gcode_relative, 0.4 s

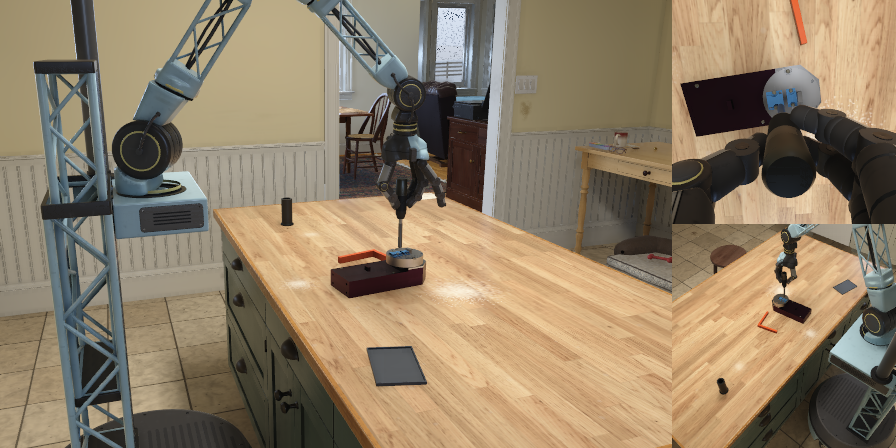R 680 -91 991, 5 9 -99, 100 -8 4, 16, tips 0 -21 175, 30 14 177, 0 18 177, -30 95 176. Camera -14 -1526 1362, 32 91 -26, 94 -33 0

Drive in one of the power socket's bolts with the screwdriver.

G91 G1 X-6.0 Y-8.8 Z0.4 A0.0 B0.0 C0.0 S1.5
